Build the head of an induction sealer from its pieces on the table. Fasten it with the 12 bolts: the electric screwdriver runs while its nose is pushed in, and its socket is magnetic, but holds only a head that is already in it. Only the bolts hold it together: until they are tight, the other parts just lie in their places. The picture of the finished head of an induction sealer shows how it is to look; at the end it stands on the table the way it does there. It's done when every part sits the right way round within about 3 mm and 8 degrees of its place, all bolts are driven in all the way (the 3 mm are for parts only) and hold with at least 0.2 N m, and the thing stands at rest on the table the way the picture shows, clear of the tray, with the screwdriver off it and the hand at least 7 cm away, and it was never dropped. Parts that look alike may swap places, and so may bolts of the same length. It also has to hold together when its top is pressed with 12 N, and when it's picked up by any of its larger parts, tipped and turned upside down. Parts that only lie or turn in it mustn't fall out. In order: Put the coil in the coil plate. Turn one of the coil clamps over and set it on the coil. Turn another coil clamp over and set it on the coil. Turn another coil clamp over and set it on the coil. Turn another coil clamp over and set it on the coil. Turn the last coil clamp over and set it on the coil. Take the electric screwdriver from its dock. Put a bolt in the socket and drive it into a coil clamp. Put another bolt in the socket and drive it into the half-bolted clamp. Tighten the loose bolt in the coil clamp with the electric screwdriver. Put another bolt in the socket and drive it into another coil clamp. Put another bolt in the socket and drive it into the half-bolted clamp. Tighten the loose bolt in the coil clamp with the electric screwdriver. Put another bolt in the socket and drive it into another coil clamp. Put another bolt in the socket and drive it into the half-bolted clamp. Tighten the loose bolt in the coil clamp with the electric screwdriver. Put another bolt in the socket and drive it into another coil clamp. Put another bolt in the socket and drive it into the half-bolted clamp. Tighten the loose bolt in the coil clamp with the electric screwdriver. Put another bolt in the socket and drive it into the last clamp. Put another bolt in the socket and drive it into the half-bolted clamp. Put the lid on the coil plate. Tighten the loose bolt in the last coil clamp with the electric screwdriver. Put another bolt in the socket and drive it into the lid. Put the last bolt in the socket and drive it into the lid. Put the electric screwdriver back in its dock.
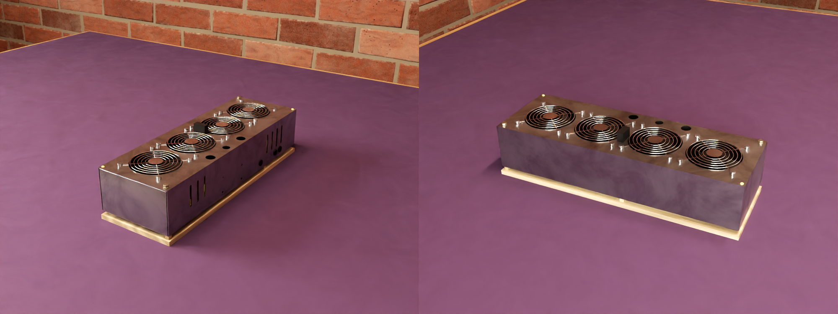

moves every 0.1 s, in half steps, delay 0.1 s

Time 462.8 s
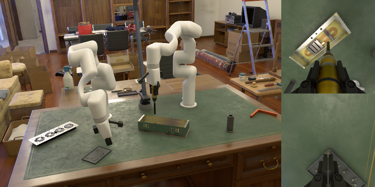C521 R450702584525595517527510404002e412585659 L513652641500600500455500589033e576576726

R612498528521488444500 L497492389
R611498527520488445500 L496496395500504500500
R610500528520488445500 L493496394
R614498527520490443500 L497500396500502500500
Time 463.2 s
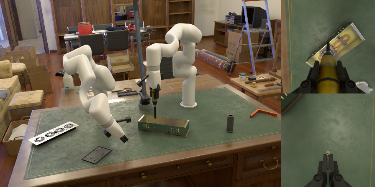C521 R473702590554577533540511409002e404594650 L513651619500600500457500590033e571581707

R612496528518492442500 L497504412498502501500
R608494529517492445500 L497508437
R607492531515492446500 L496514461498502501500
R598492527513496454500 L498514480
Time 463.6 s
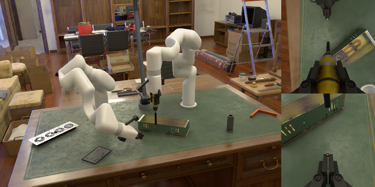C521 R495701596576547545549505413002e397609638 L513653604500600500458500591033e568587695

R581494526510498465500
R563492522503500477500
R542498518 L500496500
R525500511
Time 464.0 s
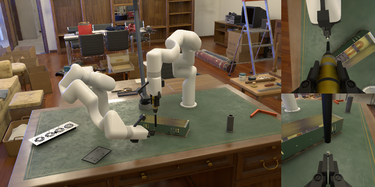C521 R508700601582531547550500413002e396619632 L512654604500600500458500591033e568588695

hold
hold
R498500501
hold
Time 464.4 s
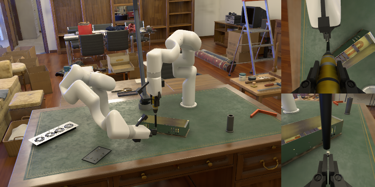C521 R510700602583531547550500413002e396619632 L512654604500600500458500591033e568588694

hold
R500500500
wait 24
L500500500
L503508501
L504514500
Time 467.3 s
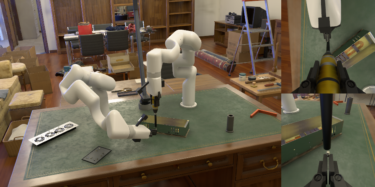C521 R510700602583531547549500413002e396619632 L512655604500600500458500591033e568587695

L506514499
L503508498
L500506500
L498504501
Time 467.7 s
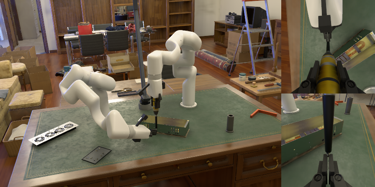C521 R510700602583531547549500413002e396619632 L513658603500600500458500591033e569587694

L500502500
hold
hold
hold
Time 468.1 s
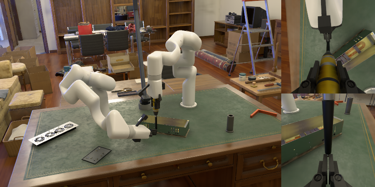C521 R510700602583531547549500413002e396619632 L513658603500600500458500591033e569587695

hold
hold
hold
hold
L500500500
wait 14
R500498500502500499500 L500498500500496500500
L500500500500478500500
L499500498500460500500
L500500500501446497500
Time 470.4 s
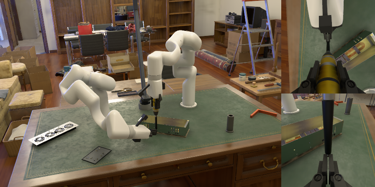C521 R510700602583531547549500413002e396619632 L513658603499600500449500586033e568587695

L500500500501440497500
L500502500500432500500
L500502500500438500500
L500500500500476500500
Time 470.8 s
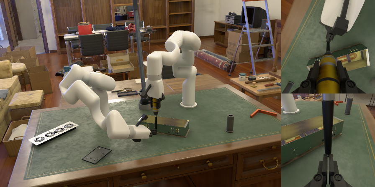C521 R510700602583531547549500413002e396619632 L513658603500600500418500557033e567588695

L500500500499504498500
L502500499500486500500
L502500499500448500500
L502500499500428500500
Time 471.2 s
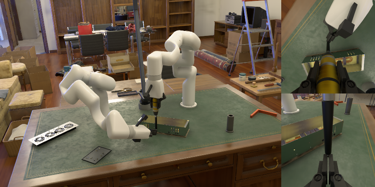C521 R510700602583531547549500413002e396619632 L513658603500600500411500545033e567588695

L500500500499424498500
L500500500499424498500
L502498499500430500500
L502498499500468500500
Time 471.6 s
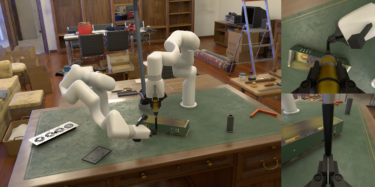C521 R510700602583530547549500413002e396619632 L513658603500600500400500492033e566587696

L500500500500506500500
L498498501
L500496500
hold
